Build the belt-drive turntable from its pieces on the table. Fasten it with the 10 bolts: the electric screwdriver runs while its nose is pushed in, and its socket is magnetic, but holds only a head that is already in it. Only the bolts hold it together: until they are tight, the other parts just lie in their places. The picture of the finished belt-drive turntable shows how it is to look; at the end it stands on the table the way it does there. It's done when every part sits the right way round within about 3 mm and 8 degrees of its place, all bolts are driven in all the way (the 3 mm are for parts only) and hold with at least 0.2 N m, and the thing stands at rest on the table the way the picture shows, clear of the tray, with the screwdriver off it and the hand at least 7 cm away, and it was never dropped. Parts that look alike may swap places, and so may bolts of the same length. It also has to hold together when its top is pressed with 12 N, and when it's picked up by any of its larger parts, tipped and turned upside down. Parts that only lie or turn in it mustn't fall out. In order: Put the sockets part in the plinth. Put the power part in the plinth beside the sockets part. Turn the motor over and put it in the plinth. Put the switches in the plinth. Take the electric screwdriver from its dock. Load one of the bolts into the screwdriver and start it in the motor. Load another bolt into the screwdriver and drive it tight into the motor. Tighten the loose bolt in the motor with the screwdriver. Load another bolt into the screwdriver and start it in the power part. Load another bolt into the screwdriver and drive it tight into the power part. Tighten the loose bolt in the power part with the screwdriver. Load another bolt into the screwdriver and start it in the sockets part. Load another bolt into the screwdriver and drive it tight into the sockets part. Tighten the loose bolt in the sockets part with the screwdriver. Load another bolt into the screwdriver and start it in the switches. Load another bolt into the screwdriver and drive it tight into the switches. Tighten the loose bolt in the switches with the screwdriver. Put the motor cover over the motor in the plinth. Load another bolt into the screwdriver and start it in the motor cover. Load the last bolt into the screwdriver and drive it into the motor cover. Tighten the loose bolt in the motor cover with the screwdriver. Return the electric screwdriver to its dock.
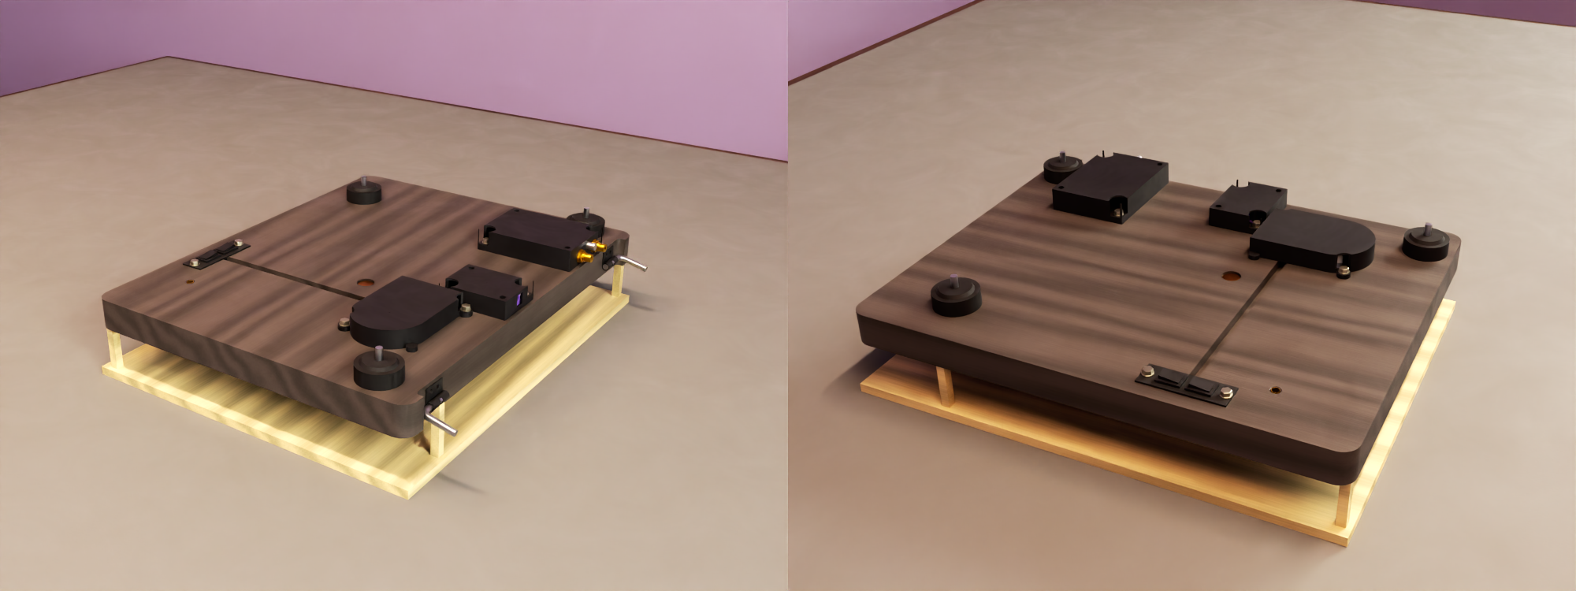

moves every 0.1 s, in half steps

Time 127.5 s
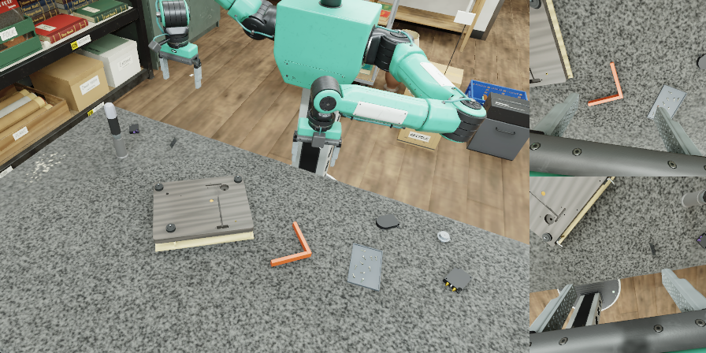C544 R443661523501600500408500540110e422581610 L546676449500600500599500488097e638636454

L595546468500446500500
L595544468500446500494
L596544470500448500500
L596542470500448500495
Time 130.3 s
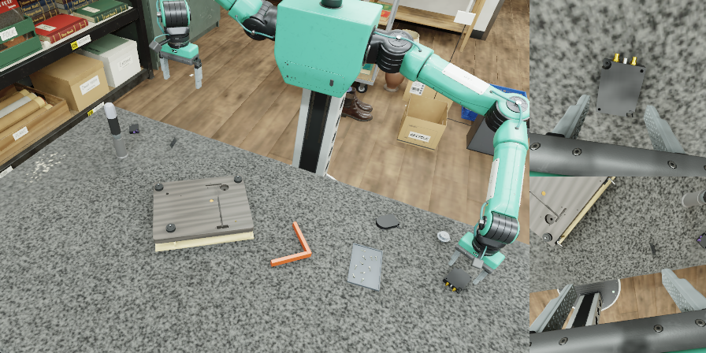C544 R443660523500600500408500540110e422581610 L667742406499600500435500576070e694651487

hold
hold
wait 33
L500500500500500498503
L500510500
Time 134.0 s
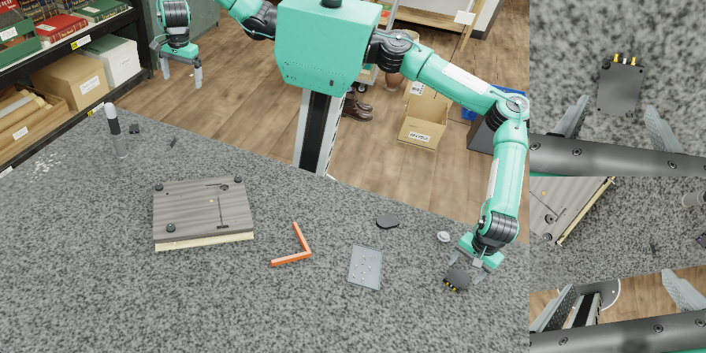C544 R443660523500600500408500540110e422581610 L667742406500600500435500576073e694651487

L498520498500500498491
L500526500
L500526502
L499518504
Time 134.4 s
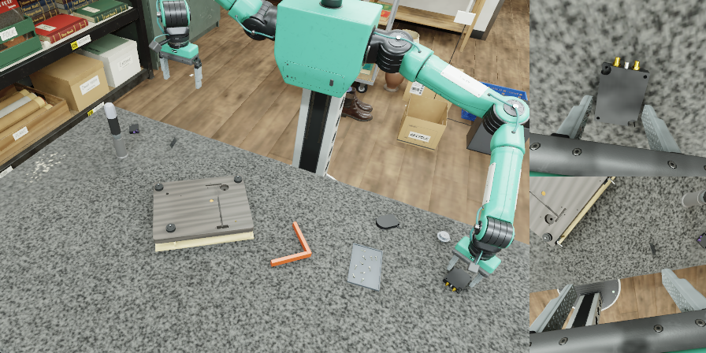C544 R443661523500600500408500540110e422581610 L667748406501600500435501576064e692653486

L498510502
hold
hold
L500496502500500500487
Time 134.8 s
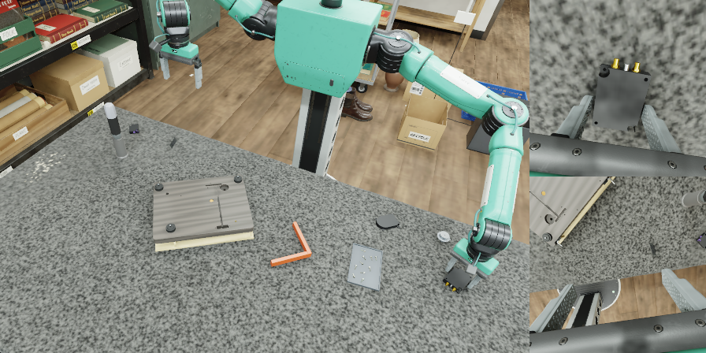C544 R443660523500600500408500540110e422581610 L667749406501600500435501576064e692654486

hold
hold
hold
hold
L498498502500500500495
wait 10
L500496502
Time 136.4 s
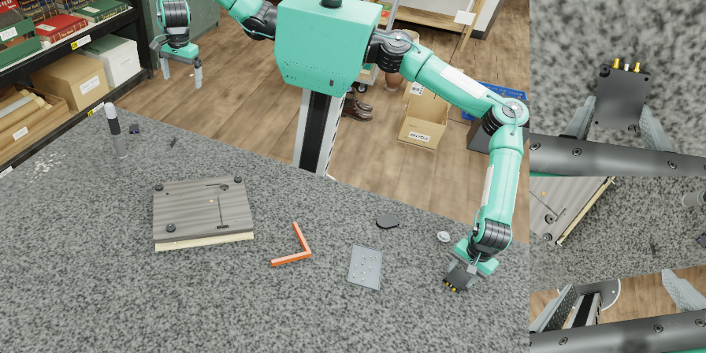C544 R443660523500600500408500540110e422581610 L667749406501600500435501576054e692654486

R488498509 L500482502
R474498514 L498462500
R452498523 L487436505500504500500
R433500530 L472420512500508500500
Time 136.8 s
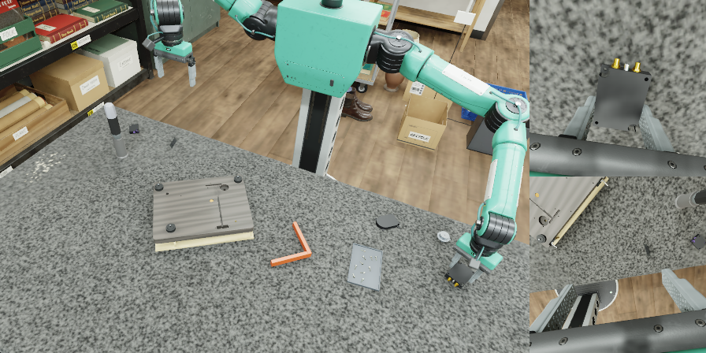C544 R436660526500600500408500540110e421584614 L666740406501600500437500578054e694651487

R424500534 L445428519500518500500
R426500533 L413450524500526500500
R443500527 L397474525500532500500e485496481
R459500519 L393488526500534500500
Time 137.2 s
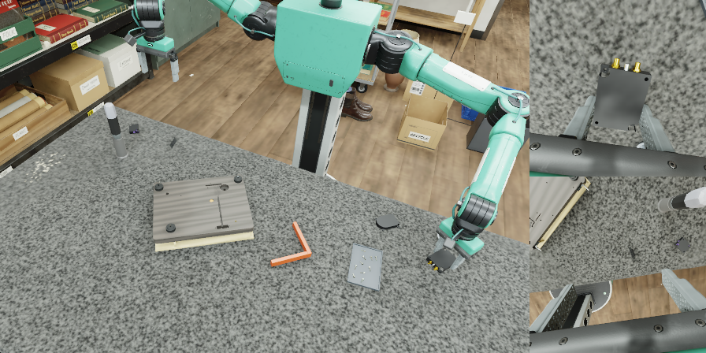C544 R423661532501600500408501540110e418593623 L648732411501600499453501588054e694649487

R480500513 L391492525500534502500
R493498506 L389490527502534502500
L392492529500534500500
L392492529500534500500
